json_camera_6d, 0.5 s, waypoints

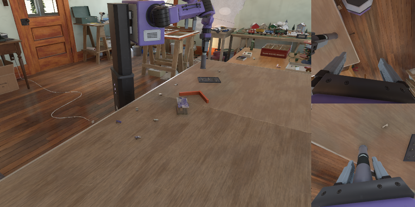R 385 -430 1680, 1 90 45, 13 44 -89, 52. L 287 -634 1791, 0 90 44, -46 -39 79, 94. Base. Camera 524, 0 -89 -45
{"right": {"position": [0.385, -0.430, 1.680], "rotation": [0.992, -0.063, 0.112, 0.128, 0.441, -0.888], "gripper": 0.052}, "left": {"position": [0.287, -0.634, 1.791], "rotation": [-0.886, 0.204, -0.416, -0.463, -0.393, 0.795], "gripper": 0.094}, "base": [0.000, 0.000, 0.000]}

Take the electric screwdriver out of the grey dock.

{"right": {"position": [0.384, -0.428, 1.682], "rotation": [0.992, -0.062, 0.112, 0.128, 0.441, -0.888], "gripper": 0.052}, "left": {"position": [0.286, -0.634, 1.791], "rotation": [-0.886, 0.204, -0.415, -0.463, -0.393, 0.795], "gripper": 0.094}, "base": [0.000, 0.000, 0.000]}
